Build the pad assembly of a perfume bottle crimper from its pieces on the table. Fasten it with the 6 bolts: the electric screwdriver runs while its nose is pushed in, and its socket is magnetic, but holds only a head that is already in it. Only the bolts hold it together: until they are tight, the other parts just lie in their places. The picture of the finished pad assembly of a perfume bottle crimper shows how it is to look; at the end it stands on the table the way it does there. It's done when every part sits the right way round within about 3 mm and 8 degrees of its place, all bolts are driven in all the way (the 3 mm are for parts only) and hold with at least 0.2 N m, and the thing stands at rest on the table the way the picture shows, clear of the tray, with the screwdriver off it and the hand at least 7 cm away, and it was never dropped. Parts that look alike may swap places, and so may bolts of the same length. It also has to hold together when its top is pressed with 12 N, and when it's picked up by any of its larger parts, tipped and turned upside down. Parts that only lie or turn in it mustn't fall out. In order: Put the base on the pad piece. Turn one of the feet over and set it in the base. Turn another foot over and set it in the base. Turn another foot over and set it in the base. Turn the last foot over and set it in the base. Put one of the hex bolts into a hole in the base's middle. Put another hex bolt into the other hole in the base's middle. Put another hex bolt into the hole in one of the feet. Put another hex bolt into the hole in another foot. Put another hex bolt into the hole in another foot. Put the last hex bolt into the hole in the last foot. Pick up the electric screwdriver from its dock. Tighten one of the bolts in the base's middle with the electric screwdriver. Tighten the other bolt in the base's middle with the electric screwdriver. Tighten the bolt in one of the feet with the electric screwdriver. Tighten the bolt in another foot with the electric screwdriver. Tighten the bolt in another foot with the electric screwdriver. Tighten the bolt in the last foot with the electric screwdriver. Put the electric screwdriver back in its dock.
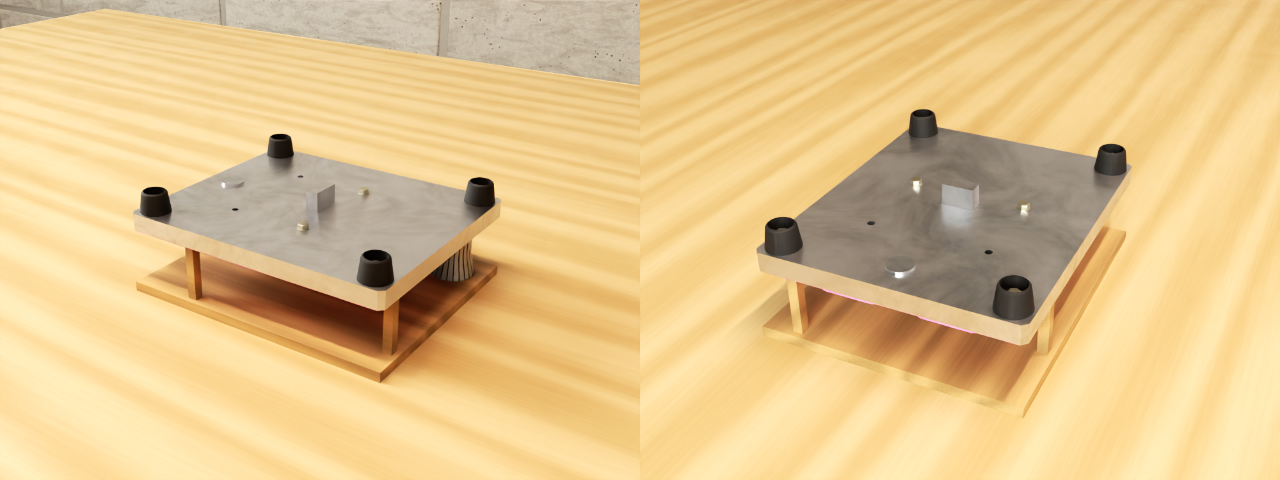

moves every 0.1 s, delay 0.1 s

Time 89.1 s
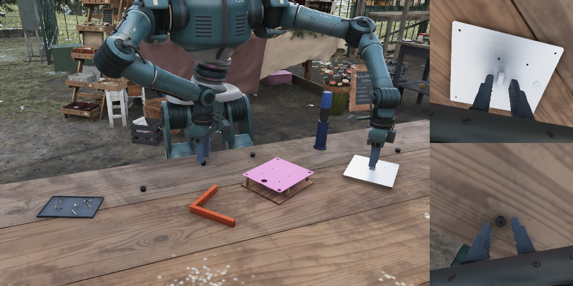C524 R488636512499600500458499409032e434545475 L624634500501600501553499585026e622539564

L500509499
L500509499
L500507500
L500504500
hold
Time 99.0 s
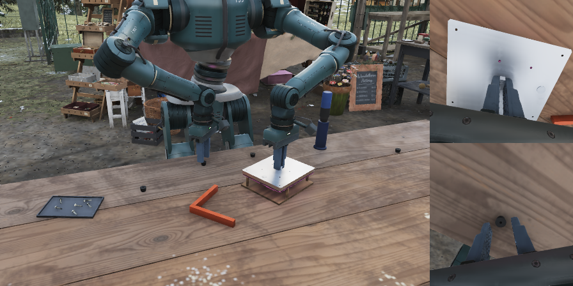C524 R488636512499600500458499409032e434545475 L546627480500600500427500431007e595546530

L500499500
L500498499
hold
L500498500
L500498501
hold
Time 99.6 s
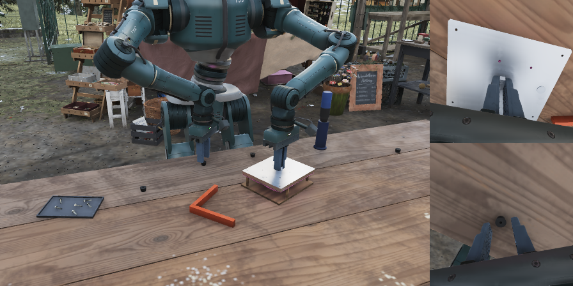C524 R488636512499600500458499409032e434545475 L546628480500600500427500431007e595547530

hold
L499498500
hold
hold
L500499500
hold
L501500500
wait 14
L500501501
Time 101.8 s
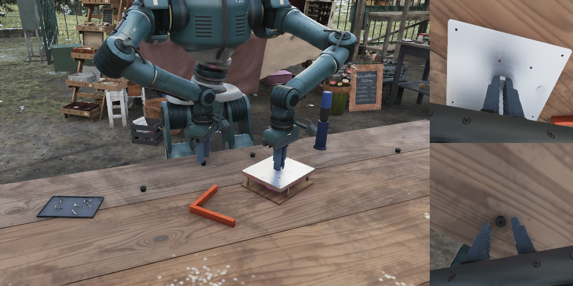C524 R488636512499600500458499409032e434545475 L546628480500600500427500431007e595547530

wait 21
L500500501
L500498501
L500497501
L500497499
hold
L500497499
hold
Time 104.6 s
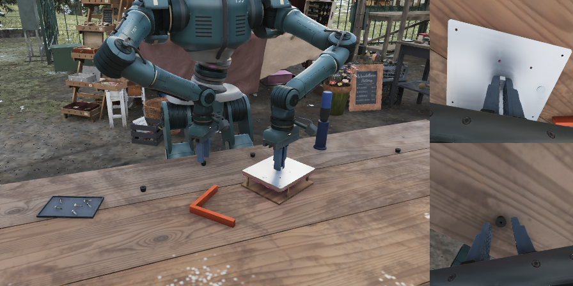C524 R488636512499600500458499409032e434545475 L546628480500600500427500431007e596547530

hold
L500498501
L499498500
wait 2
L500498499
L500499500
hold
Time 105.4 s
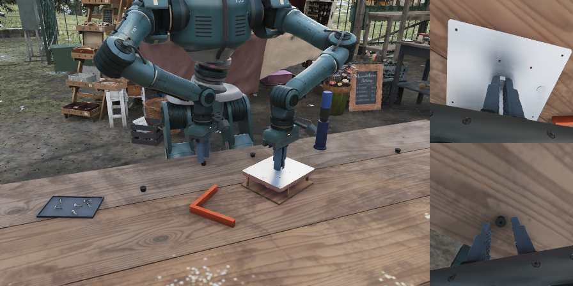C524 R488636512499600500458499409032e434545475 L546628480500600500427500431007e595547530

L500499500
hold
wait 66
L500500500500500500521
R500503501e503499500
R501507501
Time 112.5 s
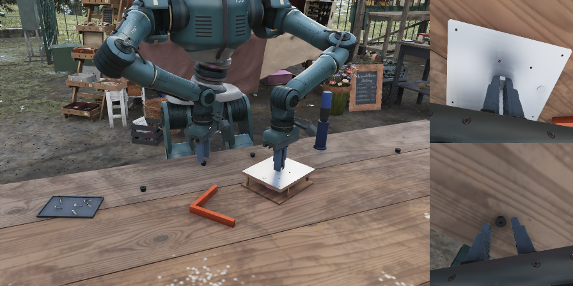C524 R488636512499600500458499409032e434545475 L546628480500600500427500431011e595547530

R501509501
R500507500499499499500
R500504500
R500501501500500500500
R500500500
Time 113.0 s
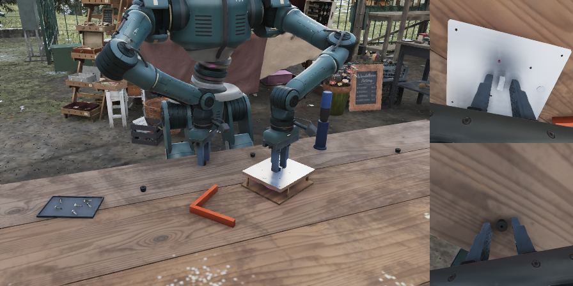C524 R489640512500600499459499409032e435547476 L546628480500600500427500431028e595547530

R500500500500500500479
hold
hold
hold
hold
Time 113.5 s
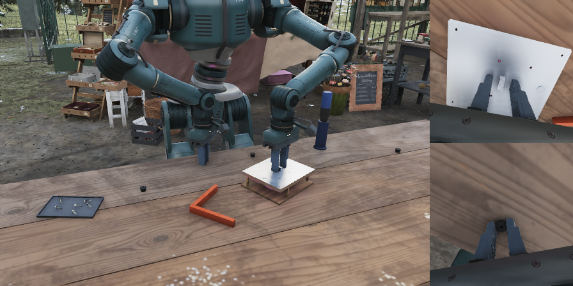C524 R489640513499600499459499409017e435547476 L546628480500600500427500431028e595547530

R500492499 L500492500
R499481499500500500493 L500481500
R501468499501500498504 L498472500498503503500
R505458498503500496500e486471495 L497469502496506506500
R510459495507499492500 L496472502494508510500
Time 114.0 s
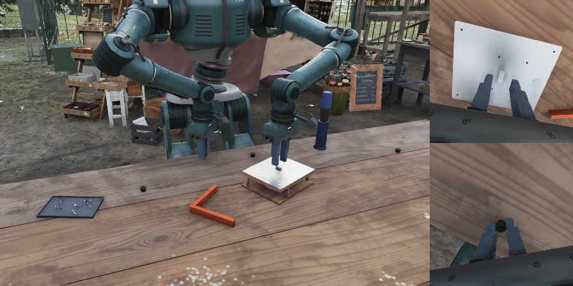C524 R489632512501600499459500409017e432542475 L546621480498600499426498433028e597543531

R514468493510499488500 L495480502493510512500
R515476492511499486500 L495485502492511513500
R515479492511499485500 L495486502492511513500
R516480492511499484500 L495486503492511513500
R517479491510499484500 L495486503492511513500
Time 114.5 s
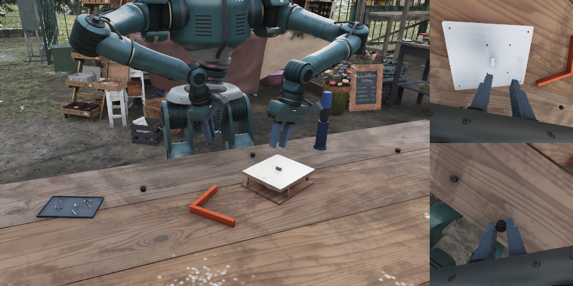C524 R496615509522596516463524410017e418531476 L543610481476596488418473449028e608541540

R517479490510499484500 L496486504491511513500
R517479491509499483500 L496485504490510512500e513501520
R517479491508499483500 L495485504489510512500
R517478491508499483500 L495484503489510512500
R517477491507500482500 L495484503489509512500
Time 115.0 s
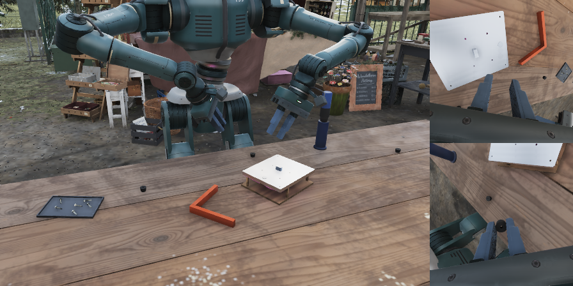C524 R505603504549581533476549416017e407532481 L540602483451585479420447473028e615542551

R516477491507500482500 L495484503488509512500
R516477491506501482500 L495484503487509511500
R515477491506501482500 L496483503487508511500
R515478491506502482500 L496483503487507511500
R515478489506503482500 L496484504486507511500
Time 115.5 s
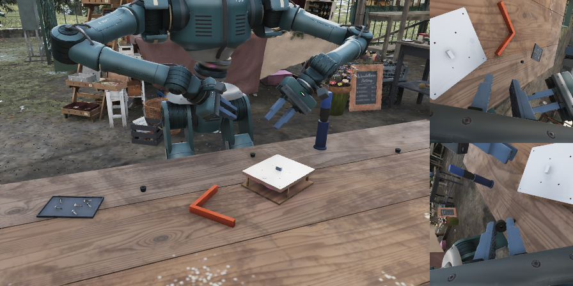C524 R514590499573555541495563423017e401540485 L538593485431566472431428500028e619546562

R515477489506504482500 L497484504485507511500
R515477489505504482500 L497483504485506511500
R514477490505504483500 L496482504485505511500
R513477490505504483500 L497482504485505510503
R512479491505505485500 L497483503485505510500
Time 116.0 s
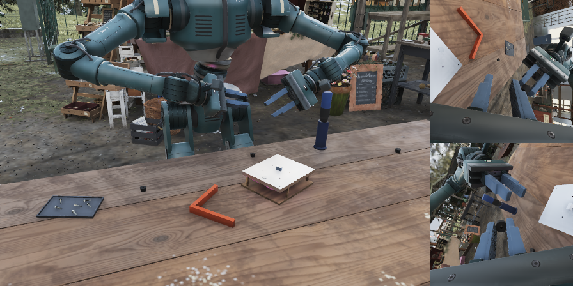C524 R522578493589524539512570429017e401551490 L536583487416542466448419528028e620553571

R511483492504504487500 L497483503484504510496
R508487493503503490500 L497483504484503510500
R505491495502502493500 L497483505484503510500
R502495498501501496500 L497485504486503509500
L498487503488502508500
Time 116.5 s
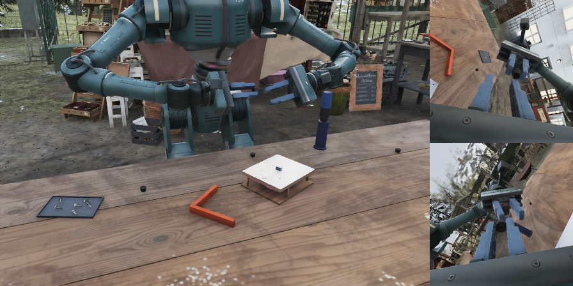C524 R526569488594502534523570433017e403560493 L534574489408515464466424555027e617562578

R500500500 L499490503491502506500
L499493502494501504500
L499496501496501502500
hold
hold
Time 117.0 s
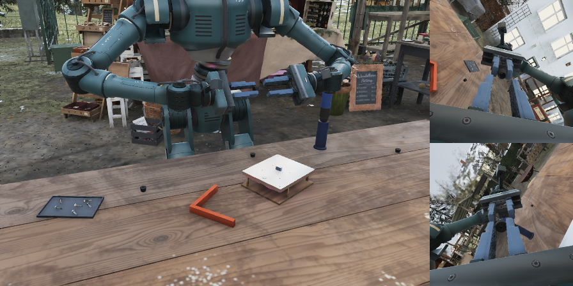C524 R527569488594501534524570433017e404561493 L534569491406501466475430567027e614568580

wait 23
L498500499501499500500
L493500498501498499500
L488500496501497497500
L486500495501497497500
L488499495501497498500
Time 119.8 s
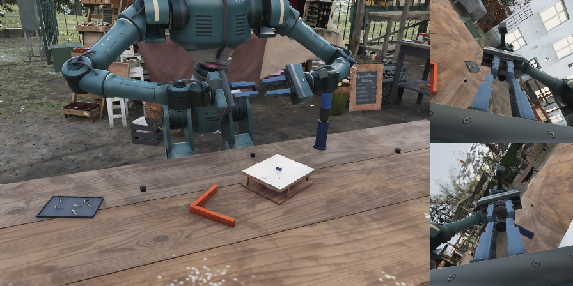C524 R527569488594501534524570433017e404561493 L531569490407503463472430565027e614567579

L490500496
L493500497
hold
hold
L500500500500500500482
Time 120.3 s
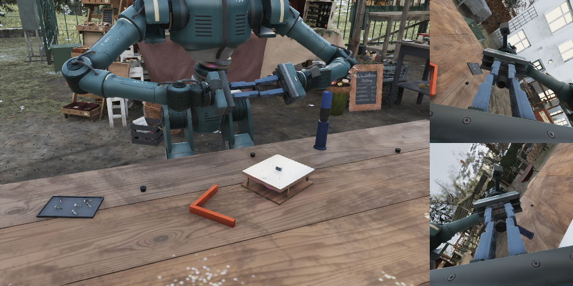C524 R526569488594501534524570433017e404561493 L526569488408505461469430564028e613567576

hold
hold
hold
hold
L500500500500500500494
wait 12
R500500500500500500514
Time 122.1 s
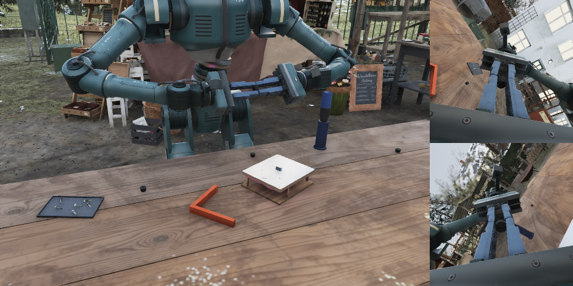C524 R526569488594501534524570433017e404561493 L526569488408505461469430564015e613567576

R500500500500500500513
hold
hold
R498501499 L502501501500500499500
R489502496e492494502 L508503504501500497500
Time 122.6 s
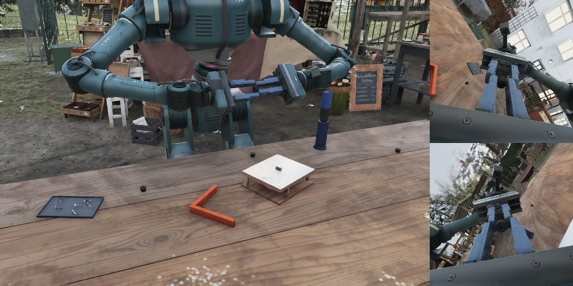C524 R526569488594501534524570433030e404561493 L526569488408505461469430564015e613567576

R480505492499500503500 L512506507502500495500
R474511492497500509500 L510513507504501490500
R471517493495500513500 L507520505506501485500
R471521493494500516500 L506523505507500483500
R473522494493500517500 L506524505508500483500
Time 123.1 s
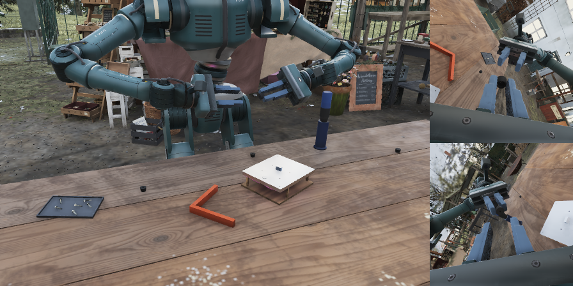C524 R514575485593516533513569429030e396553495 L531576491410524462457432560015e618560577

R473521495493500517500 L507523505508500482500
R471522494494500517500 L507522506507501482500
R471522493494500517500 L507522507507501482500
R471522493493500517500 L508522506508500483500
R471522493493499518500 L508522506508500483500e501487486
